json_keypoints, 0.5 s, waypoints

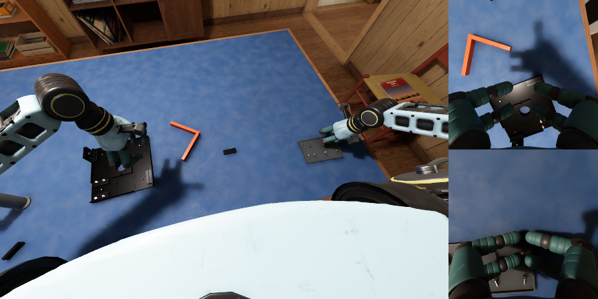R 357 -506 760, 20 -2 -98, -11 -99 0, 6, tips 19 -11 109, 19 11 109, -19 10 107, -19 -11 109. L 378 175 910, -7 -19 -98, -94 33 0, 26, tips 19 21 109, 19 -21 109, -19 -21 109, -19 21 109. Base. Camera 113 -14 1364, 43 -10 -90, -22 -97 0
{"right": {"points": [332.8, -503.1, 877.8, 358.5, -493.3, 760.3, 355.7, -518.7, 760.3], "thumb": [18.6, -10.9, 109.0], "index": [18.6, 10.8, 108.7], "middle": [-18.6, 9.7, 107.0], "ring": [-18.6, -10.9, 108.9]}, "left": {"points": [385.9, 198.6, 1027.7, 356.2, 183.0, 910.2, 399.6, 167.8, 910.2], "thumb": [18.5, 21.2, 109.2], "index": [18.6, -21.1, 109.5], "middle": [-18.6, -20.9, 109.1], "ring": [-18.6, 20.9, 109.5]}, "base": [0.0, 0.0, 0.000]}

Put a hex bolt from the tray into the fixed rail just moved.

{"right": {"points": [332.5, -502.6, 872.6, 358.1, -495.5, 755.2, 355.9, -515.4, 755.2], "thumb": [18.6, -5.9, 108.9], "index": [18.6, 6.3, 108.7], "middle": [-18.6, 6.3, 108.7], "ring": [-18.6, -6.6, 109.4]}, "left": {"points": [386.3, 198.8, 1027.5, 356.6, 183.2, 910.0, 399.7, 168.1, 910.0], "thumb": [18.5, 20.6, 109.1], "index": [18.6, -21.1, 109.4], "middle": [-18.6, -21.0, 109.0], "ring": [-18.6, 21.0, 109.4]}, "base": [-0.1, -0.1, 0.000]}
